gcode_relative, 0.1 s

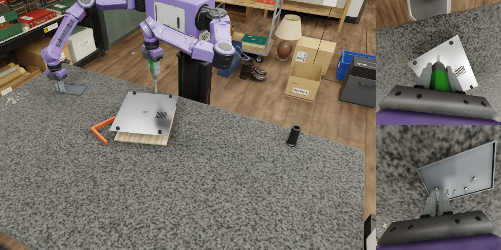R 579 -430 16, 4 1 -100, -33 95 -1, 10. L 372 101 225, -2 1 -100, 18 98 0, 33. Base. Camera 1252 941 919, -62 -45 -65, -60 80 1

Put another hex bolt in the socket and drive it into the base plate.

T1 G91 G1 X0.0 Y0.0 Z0.0 A0.0 B0.0 C0.0 S6.6
T2 G91 G1 X4.0 Y-21.7 Z3.9 A0.0 B0.0 C0.0 S23.2
